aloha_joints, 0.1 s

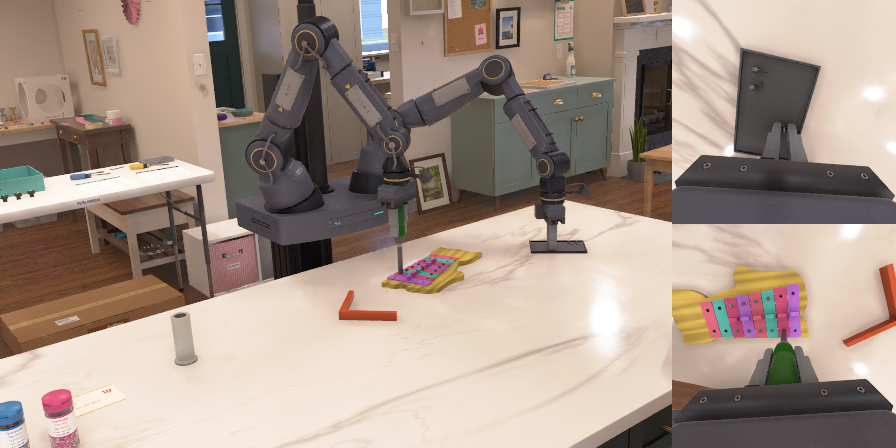R joints -39 43 -13 113 -15 36 21, 376 -27 897, 0 -1 -100, 36 -93 1, 29. L joints 38 52 15 84 -45 44 -125, 486 417 779, 0 0 -100, 78 -62 0, 9. Torso joints 540. Base. Camera 1759 -1111 1434, -80 52 -28, 56 83 -7
[0.670, 0.912, 0.268, 1.463, -0.793, 0.766, -2.187, 0.08, -0.687, 0.751, -0.227, 1.966, -0.265, 0.628, 0.372, 0.26, 0.540, 0.000, 0.000, 0.000]

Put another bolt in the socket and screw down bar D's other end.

[0.669, 0.914, 0.269, 1.463, -0.792, 0.766, -2.187, 0.21, -0.675, 0.751, -0.222, 1.973, -0.260, 0.611, 0.364, 0.00, 0.539, 0.000, 0.000, 0.000]
